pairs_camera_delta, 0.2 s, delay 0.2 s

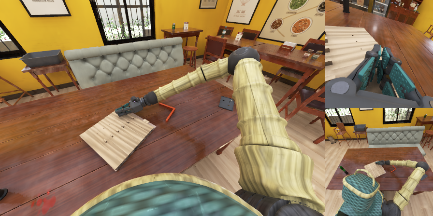R -272 26 689, -92 40 -4, -31 -65 69, 6. Base. Camera 552, 0 -72 -69

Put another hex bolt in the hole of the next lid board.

position x=+0 y=+3 z=+2 grip=-6
